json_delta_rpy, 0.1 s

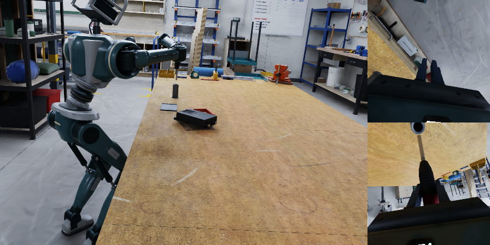R 654 34 257, 77 14 -62, -17 99 0, 33. L 439 270 140, 0 0 -100, -1 100 0, 12. Base. Camera -898 -1514 511, 69 65 -30, 70 -71 6

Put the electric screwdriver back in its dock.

{"right": {"position": {"x": -0.1, "y": 0.7, "z": -13.9}, "grip": 0.00}}
